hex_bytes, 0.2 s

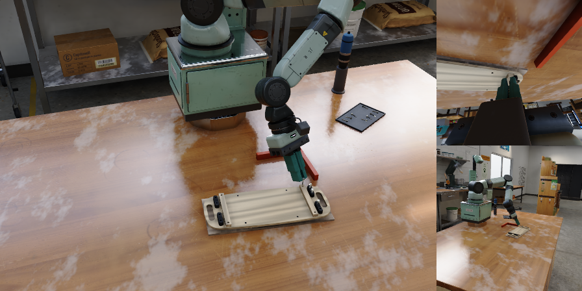R 207 728 864, 33 86 -38, 78 -2 63, 6. Camera 1541, 0 59 81, 100 0 0

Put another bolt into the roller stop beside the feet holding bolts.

82781982B80F7EA7F6F48
